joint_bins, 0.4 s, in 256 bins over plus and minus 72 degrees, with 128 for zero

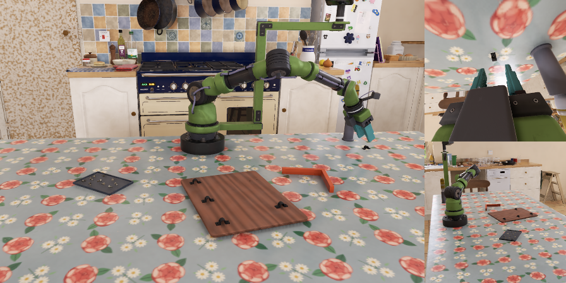R joints -46 65 62 79 124 -45 28, 60 618 55, -11 52 -85, -98 -22 0, 44. Camera 1259 -83 433, -95 9 -31, 9 100 1

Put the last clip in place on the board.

126 130 127 125 127 129 128 118
